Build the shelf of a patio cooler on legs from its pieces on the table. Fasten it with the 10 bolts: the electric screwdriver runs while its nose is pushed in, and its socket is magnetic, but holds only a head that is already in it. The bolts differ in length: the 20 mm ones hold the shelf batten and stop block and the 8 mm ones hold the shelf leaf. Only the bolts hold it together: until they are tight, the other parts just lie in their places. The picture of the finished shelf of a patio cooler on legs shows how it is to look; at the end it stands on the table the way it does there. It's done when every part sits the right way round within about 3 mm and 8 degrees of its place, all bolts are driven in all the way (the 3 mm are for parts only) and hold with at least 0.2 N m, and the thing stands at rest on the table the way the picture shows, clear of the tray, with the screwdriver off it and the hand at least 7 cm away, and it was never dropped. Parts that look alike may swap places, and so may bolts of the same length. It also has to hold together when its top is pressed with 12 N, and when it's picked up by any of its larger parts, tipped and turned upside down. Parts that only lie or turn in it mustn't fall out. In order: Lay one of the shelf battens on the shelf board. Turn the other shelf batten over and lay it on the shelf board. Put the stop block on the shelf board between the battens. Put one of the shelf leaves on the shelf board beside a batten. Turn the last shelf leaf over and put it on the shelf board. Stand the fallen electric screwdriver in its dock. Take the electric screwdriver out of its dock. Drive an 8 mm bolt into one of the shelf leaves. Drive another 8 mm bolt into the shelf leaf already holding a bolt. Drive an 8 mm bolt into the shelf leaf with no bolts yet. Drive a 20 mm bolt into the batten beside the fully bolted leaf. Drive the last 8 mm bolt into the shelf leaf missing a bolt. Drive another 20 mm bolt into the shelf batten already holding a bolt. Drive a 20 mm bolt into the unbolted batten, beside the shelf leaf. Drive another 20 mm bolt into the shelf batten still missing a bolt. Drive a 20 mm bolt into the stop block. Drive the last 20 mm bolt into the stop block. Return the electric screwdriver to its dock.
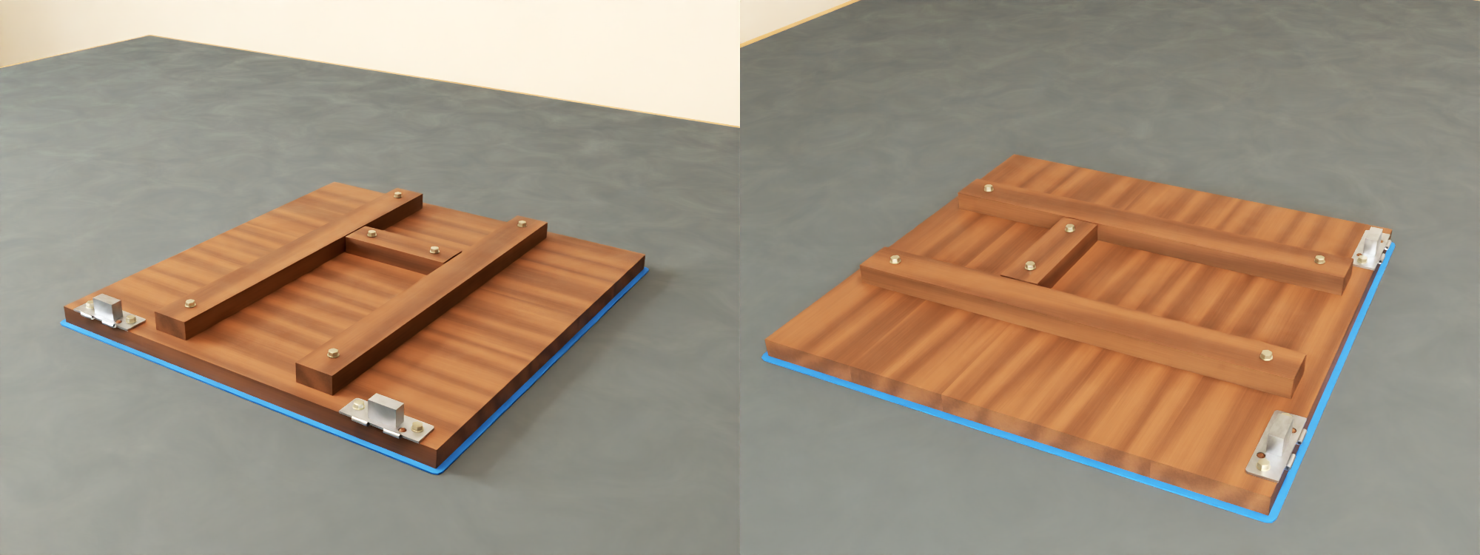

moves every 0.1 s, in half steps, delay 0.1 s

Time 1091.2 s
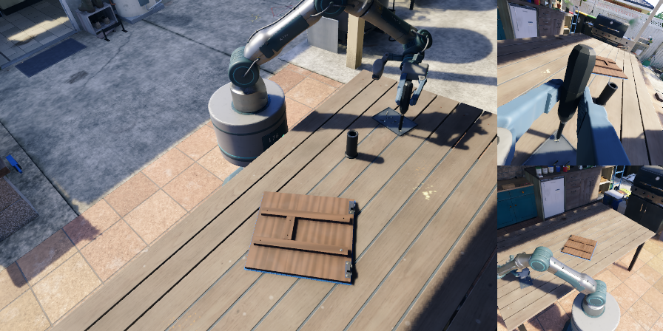C546 R602713507458536417410499544029e549637567

hold
hold
hold
R498496501
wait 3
R498500501
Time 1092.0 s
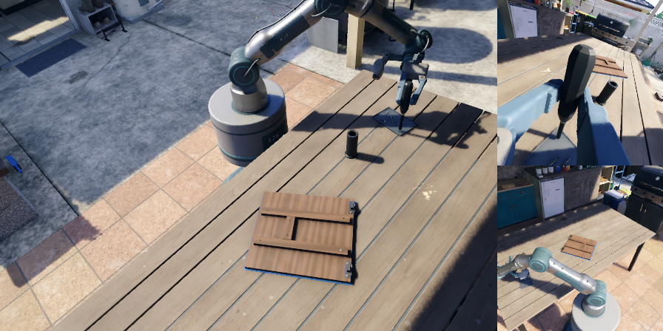C546 R603713508458536417410499544029e550638567

hold
R498502501
R496500501
R496500501
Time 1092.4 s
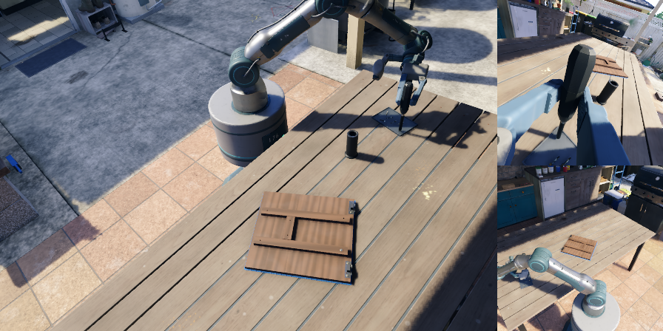C546 R603714508458536417410499544029e550638567

R498500501
R497500499
R497500499
R498496501
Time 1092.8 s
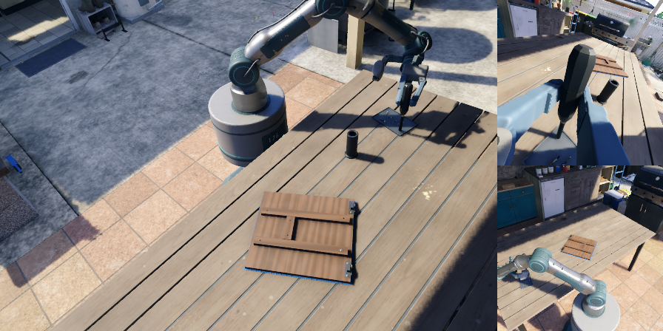C546 R603715508458536417410499544029e550639567

R498496501
hold
hold
hold
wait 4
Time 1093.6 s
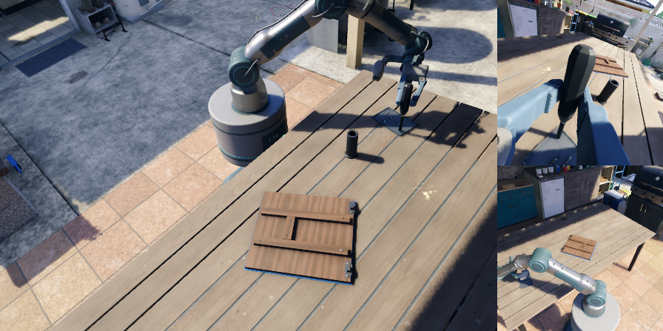C546 R603715508458536417410499544029e550639567

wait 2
R498496501
R501496502
R501496504
R504496505
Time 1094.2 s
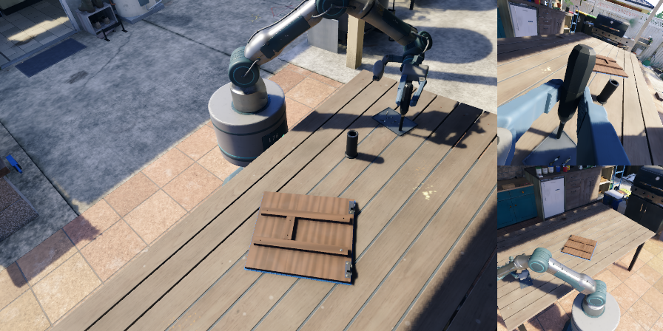C546 R603715508458536417410499544029e550639567

R504496505
R504498505
R504498505
R506498504
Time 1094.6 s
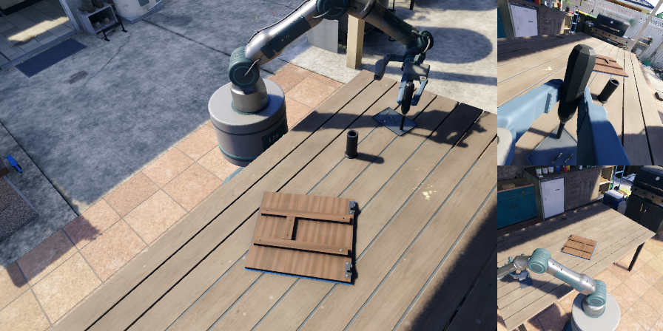C546 R604715509458536417410499545029e551640568

R505498503
R503498503
R503498503
R504498505
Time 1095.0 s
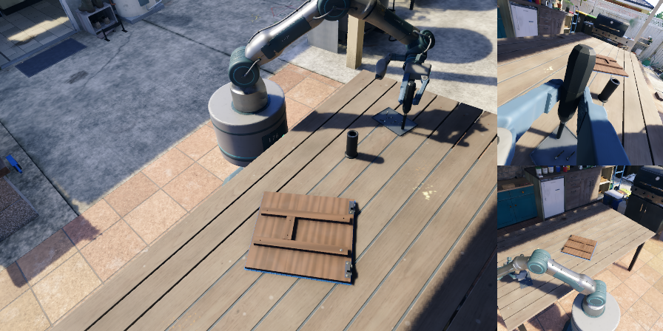C546 R606715510458536417410499545029e552641568

R504496505
R504496505
R503496503
R503496503
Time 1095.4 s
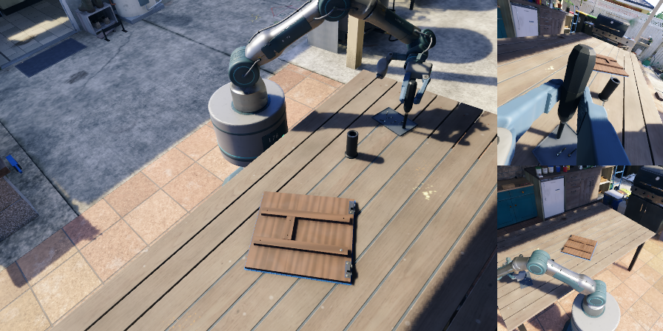C546 R607715511458536417410499544029e553642569

R503496503
R504496505
R504498505
R503498503
